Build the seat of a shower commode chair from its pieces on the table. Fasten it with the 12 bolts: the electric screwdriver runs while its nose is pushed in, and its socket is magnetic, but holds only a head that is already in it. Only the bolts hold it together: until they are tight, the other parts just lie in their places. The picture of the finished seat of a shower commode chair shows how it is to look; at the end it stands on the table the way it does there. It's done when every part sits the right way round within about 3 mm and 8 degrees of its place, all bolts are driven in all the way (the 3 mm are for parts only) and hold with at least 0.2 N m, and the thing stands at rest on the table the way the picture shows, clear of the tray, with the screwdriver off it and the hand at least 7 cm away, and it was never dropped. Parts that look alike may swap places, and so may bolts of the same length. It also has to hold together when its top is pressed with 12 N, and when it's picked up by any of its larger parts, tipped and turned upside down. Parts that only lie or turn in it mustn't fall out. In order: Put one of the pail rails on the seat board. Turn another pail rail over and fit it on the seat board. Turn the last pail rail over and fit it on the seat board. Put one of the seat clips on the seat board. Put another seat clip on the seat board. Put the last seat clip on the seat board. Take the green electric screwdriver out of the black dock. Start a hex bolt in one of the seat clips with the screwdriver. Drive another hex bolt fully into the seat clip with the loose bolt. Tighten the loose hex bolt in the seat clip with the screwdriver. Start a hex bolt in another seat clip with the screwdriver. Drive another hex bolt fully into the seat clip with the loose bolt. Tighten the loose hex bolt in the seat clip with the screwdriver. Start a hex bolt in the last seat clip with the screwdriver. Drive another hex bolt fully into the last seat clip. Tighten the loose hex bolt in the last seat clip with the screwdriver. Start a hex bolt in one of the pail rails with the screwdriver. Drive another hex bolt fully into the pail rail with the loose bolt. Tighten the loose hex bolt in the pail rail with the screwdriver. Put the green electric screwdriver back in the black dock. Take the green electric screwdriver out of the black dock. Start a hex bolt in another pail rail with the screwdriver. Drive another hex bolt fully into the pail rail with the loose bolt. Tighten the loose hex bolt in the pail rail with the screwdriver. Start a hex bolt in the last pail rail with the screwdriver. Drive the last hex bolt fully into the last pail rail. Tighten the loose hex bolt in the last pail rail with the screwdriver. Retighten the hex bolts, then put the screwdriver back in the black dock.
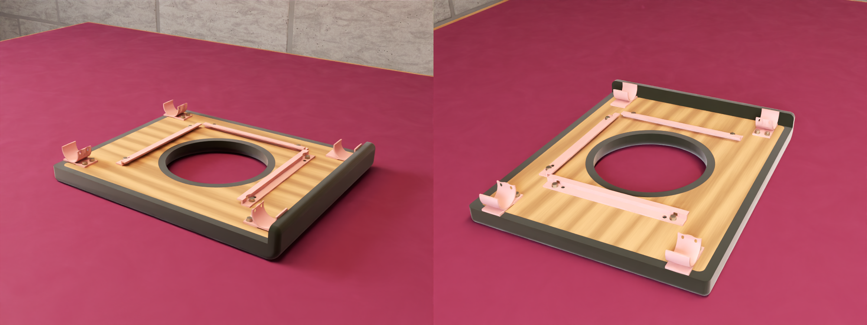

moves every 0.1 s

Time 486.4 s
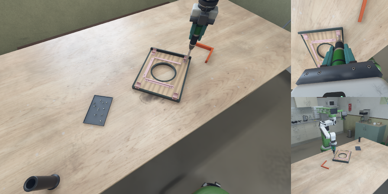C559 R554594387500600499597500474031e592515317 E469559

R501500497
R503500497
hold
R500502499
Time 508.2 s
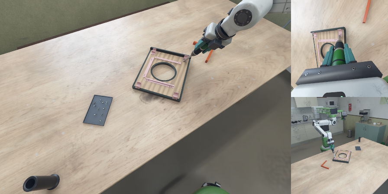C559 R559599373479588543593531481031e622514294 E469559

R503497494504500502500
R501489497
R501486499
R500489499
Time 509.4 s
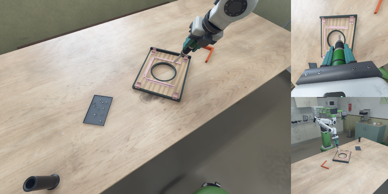C559 R538586359482591537597522494031e615500298 E469559

R450497472496490493500
R450496472496490494500
R450496472496490494500
R449495472496490494500
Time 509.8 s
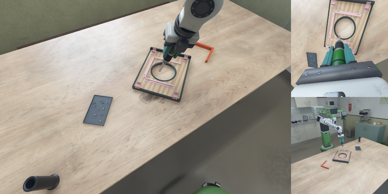C559 R516585347486595529599512507030e599496309 E469559

R449496471496490495500
R450496472496490495500
R451497472496489495500
R451497472496489495500
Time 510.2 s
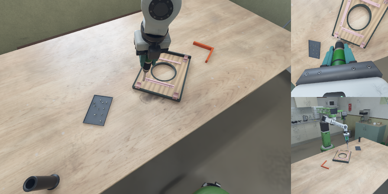C559 R495584335490597521597505522030e579495318 E469559

R451496471495490496500
R450495471495490496500
R449496472496489496500
R449497472496489496500
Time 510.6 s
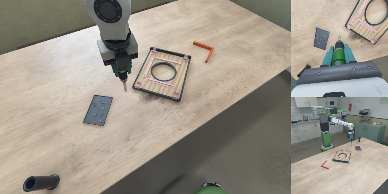C559 R474582323494599513593501537031e557497322 E469559

R449498471495490497500
R449499471495490497500
R449499471495489497500
R450499471495489497500
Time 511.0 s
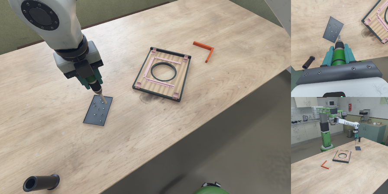C559 R452582311498600504586500551031e534502322 E469559

R458502475496491498500
R468508482497493499500
R481516490498496499500
R492523496
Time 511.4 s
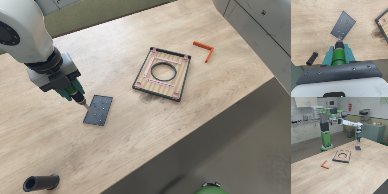C559 R440588304500600500581500558031e519508319 E469559

R499522499
R500516500
R500508499
R500502500
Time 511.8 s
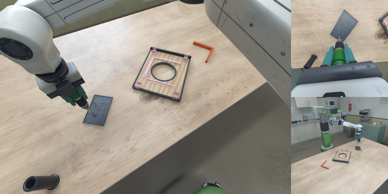C559 R440594304500600500581500558031e517512319 E469559

R501499500
R501499500499499500500
hold
R500499500500500500500
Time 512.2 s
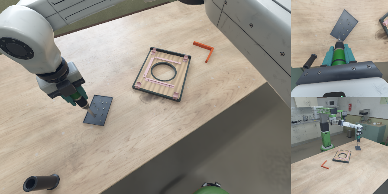C559 R440594304500600500581500559031e517513319 E469559

hold
hold
R500498499
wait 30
R500500501
R498502503
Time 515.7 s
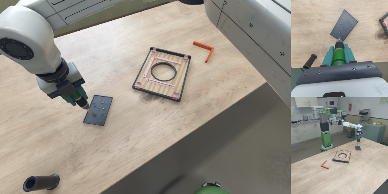C559 R440594305500600500581500558031e517513319 E469559

R496504505
R495506507
R496507507501500501500
R498506505
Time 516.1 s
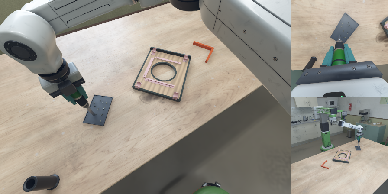C559 R438598307499600500581500559031e516515319 E469559

R499504502
R500502500
R500500499500496500500
R500500499500488500500
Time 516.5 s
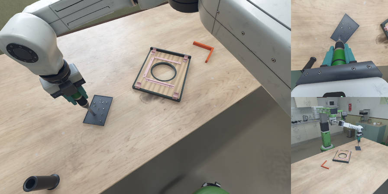C559 R437598307499600501578500562031e516516319 E469559

R499500498500480500500
R499500497500471500500
R498500497500464500500
R498500497499460500500
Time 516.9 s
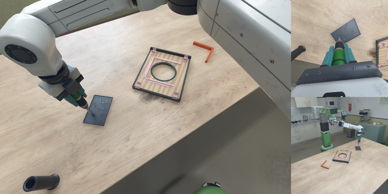C559 R437598307499600500543500590031e515517319 E469559

R498501496499460500500
R498501496500460500500
R498501496500459500500
R498500496500459500500
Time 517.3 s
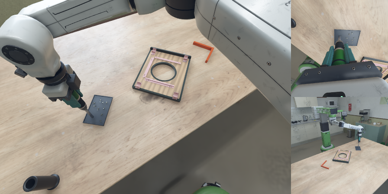C559 R436598305499600500485500599031e515519319 E469559

R499500496500460500500
R499500497500460500500
R498500497499459500500
R498500497499459500500
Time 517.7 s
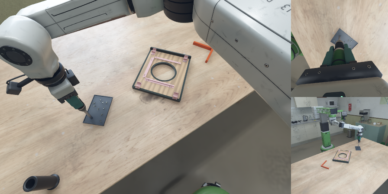C559 R435598304500600499432501573031e514520319 E469559

R498500496500459500500
R498500496500460500500
R498501496500460500500
R498500497500460500500
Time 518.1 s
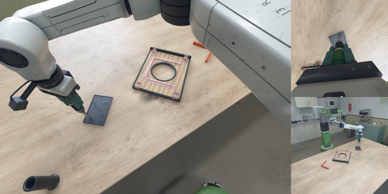C559 R434598302500600499403501522031e513522318 E469559

R498500497500462500500
R499501498500467500500
R499501499500475500500
R498501499500485500500
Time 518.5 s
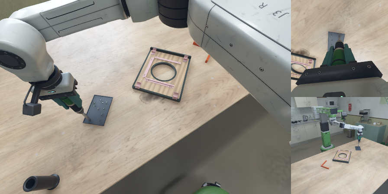C559 R433598301501600499402501479031e512522318 E469559

R497500498500493500500
R495500497
R492500497
R491501497499500501500
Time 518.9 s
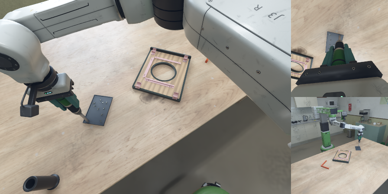C559 R431598300501600499403501475031e510523317 E469559

R492501497
R495501498
R497499499
R498495500
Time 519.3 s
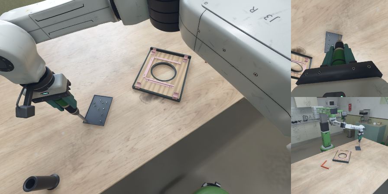C559 R429598300502600499403501475031e508523316 E469559

R498492503
R498489509
R498489512
R498491510
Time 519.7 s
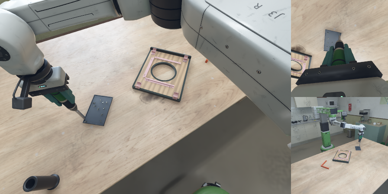C559 R428595303501600498403500475031e509522316 E469559

R499494507
hold
hold
R500498500
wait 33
